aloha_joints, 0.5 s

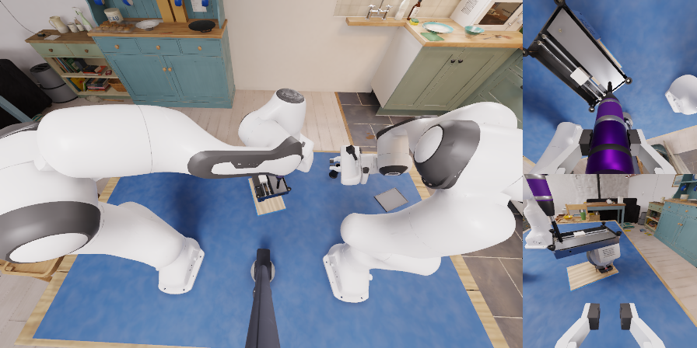R joints -22 -4 2 156 74 81 -151, 426 -300 226, 16 95 -27, 99 -17 -1, 22. L joints 31 -14 26 128 7 64 29, 311 -53 360, 1 -1 -100, -42 -91 0, 37. Camera -89 3 901, 55 2 -83, 4 -100 0
[0.535, -0.244, 0.459, 2.242, 0.117, 1.116, 0.502, 0.46, -0.392, -0.078, 0.039, 2.722, 1.286, 1.416, -2.639, 0.27]

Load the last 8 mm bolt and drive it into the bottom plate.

[0.534, -0.231, 0.460, 2.231, 0.114, 1.125, 0.504, 0.00, -0.392, -0.078, 0.039, 2.722, 1.286, 1.416, -2.640, 0.27]
